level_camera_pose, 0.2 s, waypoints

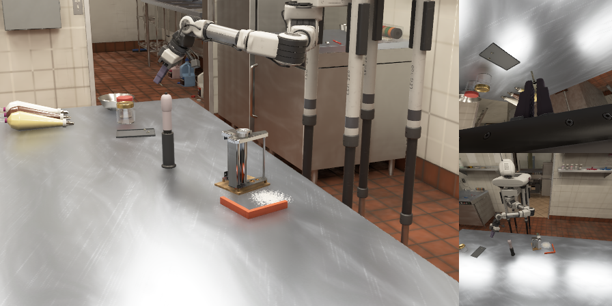R -246 398 2106, -54 82 17, -25 3 -97, 6. Base. Camera 648, 0 30 95, 100 1 0
R439599777446582517475503403006 B500500500

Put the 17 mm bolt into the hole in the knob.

R446599766438576521472504404000
